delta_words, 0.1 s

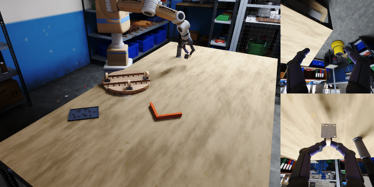R 373 505 1442, 35 88 30, -66 0 75, 7, tips 0 -9 145, 0 14 146. L 227 345 2052, 42 91 -1, 3 0 100, 99, tips 0 58 146, 0 -58 147. Base. Camera 606, 0 51 86, 100 0 0

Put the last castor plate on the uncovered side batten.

R up 32 away 1 tipaway 0 close 7t500520489i500470484 L right 0 tipaway 0 open 1t500500500i500500500
